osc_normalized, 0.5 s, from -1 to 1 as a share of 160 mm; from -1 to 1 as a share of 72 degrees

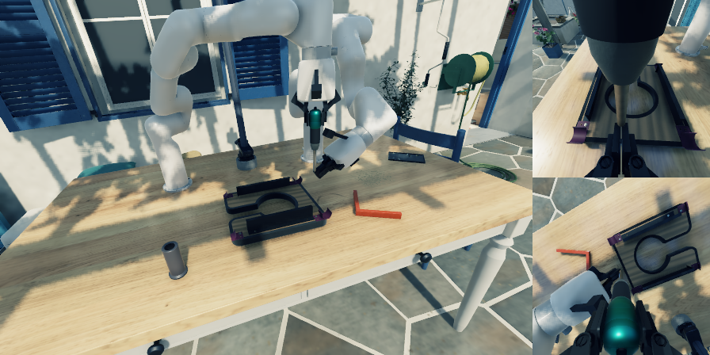R 444 140 315, 0 0 -100, -44 -90 0, 36. L 444 167 136, 0 -84 -54, -100 0 0, 2. Camera 1072 -184 487, -86 22 -46, 29 95 -8

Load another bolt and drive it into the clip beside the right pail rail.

[0.000, 0.000, 0.002, 0.000, 0.000, -0.120, 1.00, 0.000, 0.000, 0.000, 0.000, 0.000, 0.000, 1.00]
